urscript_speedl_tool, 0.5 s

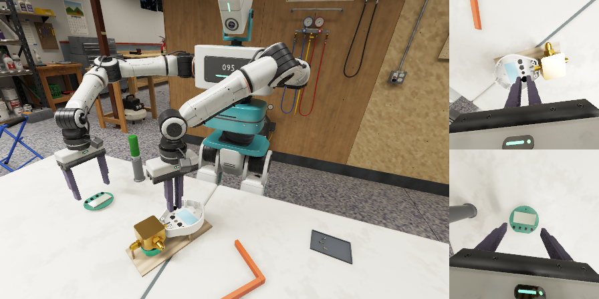R -447 478 595, 1 100 0, -48 0 -88, 92. L -131 435 476, -6 100 3, -78 -3 -63, 14. Base. Camera 540, 2 45 89, 100 -4 0

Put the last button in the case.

speedl(in_tool([0.000, 0.000, 0.000, 0.00, 0.00, 0.00]), a=5) # right
rq_move(71) # right
speedl(in_tool([0.005, -0.001, 0.034, 0.06, 0.09, -0.17]), a=5) # left
rq_move(231) # left
set_base([0.000, 0.000, 0.000])
